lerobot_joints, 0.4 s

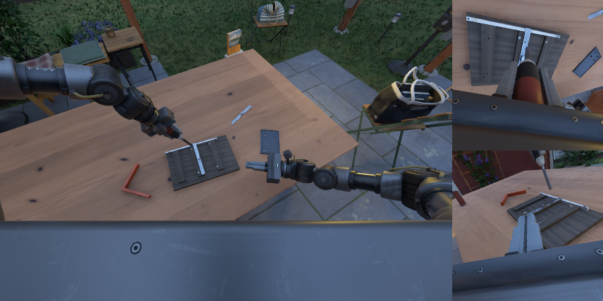R joints 38 45 -94 94 9 31 -139, 411 -90 125, 17 98 -9, 99 -17 0, 2. L joints 93 40 -120 107 -40 -3 -7, 520 203 187, 14 -36 -92, 31 -87 39, 32. Torso joints 832. Base. Head 0 60. Camera 117 1 751, 50 0 -87, 0 -100 0
{"right_j1.pos": 37.7, "right_j2.pos": 45.2, "right_j3.pos": -93.9, "right_j4.pos": 94.0, "right_j5.pos": 9.3, "right_j6.pos": 31.2, "right_j7.pos": -139.0, "right_grip.pos": 2, "left_j1.pos": 93.4, "left_j2.pos": 40.2, "left_j3.pos": -120.0, "left_j4.pos": 106.6, "left_j5.pos": -39.6, "left_j6.pos": -2.8, "left_j7.pos": -7.3, "left_grip.pos": 29, "t1.pos": 832.3, "forward.pos": 0.0, "left.pos": 0.0, "turn_left.pos": 0.0, "pan.pos": -0.1, "tilt.pos": 60.0}

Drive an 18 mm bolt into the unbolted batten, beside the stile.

{"right_j1.pos": 36.6, "right_j2.pos": 33.3, "right_j3.pos": -93.5, "right_j4.pos": 85.9, "right_j5.pos": 9.1, "right_j6.pos": 27.2, "right_j7.pos": -139.7, "right_grip.pos": 1, "left_j1.pos": 97.7, "left_j2.pos": 27.1, "left_j3.pos": -118.1, "left_j4.pos": 113.0, "left_j5.pos": -50.0, "left_j6.pos": -6.5, "left_j7.pos": 12.2, "left_grip.pos": 9, "t1.pos": 834.9, "forward.pos": -0.1, "left.pos": 0.0, "turn_left.pos": 0.0, "pan.pos": 0.0, "tilt.pos": 60.0}
